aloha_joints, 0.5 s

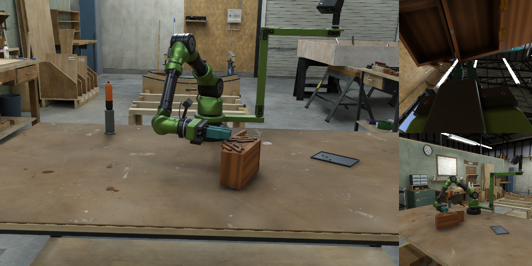R joints 26 49 5 99 44 107 -2, 459 48 138, 23 97 -6, -97 23 1, 13. Camera 1688 -30 473, -97 -1 -26, -1 100 3
[0.446, 0.852, 0.084, 1.732, 0.771, 1.876, -0.035, 0.14]

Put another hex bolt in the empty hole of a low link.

[0.441, 0.805, 0.088, 1.739, 0.759, 1.884, -0.018, 0.14]
